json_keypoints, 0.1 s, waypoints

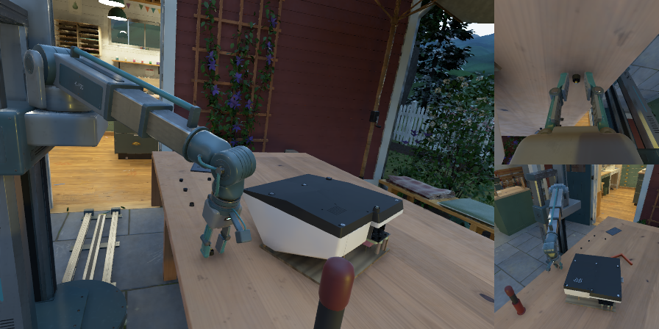R 429 -483 783, -6 25 -97, -97 -26 -1, 27. Base. Camera 263 -1073 1163, 35 90 -26, 94 -34 10
{"arm": {"points": [436.0, -512.7, 899.2, 451.5, -476.9, 783.3, 405.8, -489.3, 783.0]}, "base": [0.0, 0.0, 0.000]}

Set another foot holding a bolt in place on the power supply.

{"arm": {"points": [434.4, -501.4, 901.7, 451.2, -476.9, 783.1, 406.6, -489.4, 783.3]}, "base": [-0.1, -0.2, 0.000]}
